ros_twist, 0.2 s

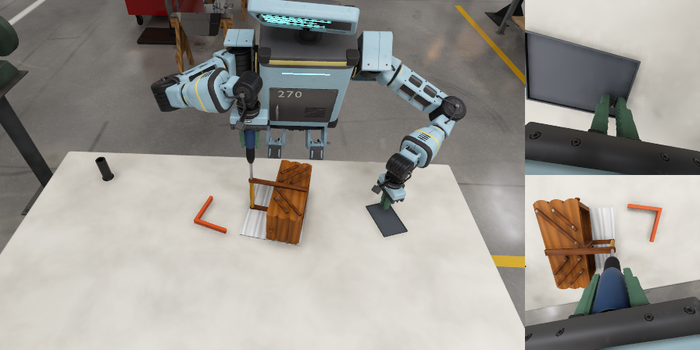R 427 -182 1090, 0 0 -100, 1 -100 0, 34. L 401 331 779, 0 0 -100, -94 -33 0, 12. Base. Camera 1283 -98 1823, -70 -4 -71, -5 100 0

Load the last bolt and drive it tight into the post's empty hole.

right_twist: {linear: {x: 0.000, y: 0.000, z: 0.000}, angular: {x: 0.00, y: 0.00, z: 0.00}}
right_gripper: {position: 0.001}
left_twist: {linear: {x: 0.011, y: 0.004, z: 0.000}, angular: {x: 0.00, y: 0.00, z: 0.00}}
left_gripper: {position: 0.012}
cmd_vel: {linear: {x: 0.000, y: 0.000}, angular: {z: 0.00}}
